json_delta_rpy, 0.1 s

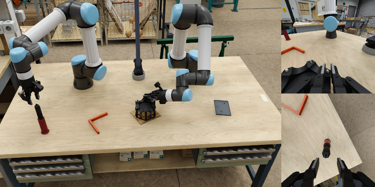R 554 -602 264, 0 1 -100, 86 -50 -1, 46. L 375 39 108, -47 -81 -34, -86 51 -1, 13. Camera 1720 -78 1168, -79 4 -61, 6 100 -1

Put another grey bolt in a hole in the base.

{"left": {"position": {"x": -0.1, "y": -1.0, "z": 6.0}}}
